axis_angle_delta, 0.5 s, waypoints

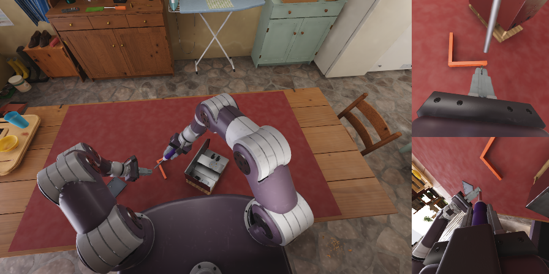R 422 117 1002, -10 66 -75, -32 -73 -60, 31. L 401 251 863, 11 -68 -73, -99 -16 0, 2. Base. Camera 13 -7 1771, 53 -7 -84, -13 -99 0

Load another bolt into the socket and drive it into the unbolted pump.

right position: 0.3 0.1 0.0; rotation: 0.98 0.08 -0.20 0.4; gripper: 2.1
left position: 0.2 0.2 0.0; rotation: 0.20 -0.74 0.65 0.4; gripper: 0.0
base: 0.0 0.0 0.0
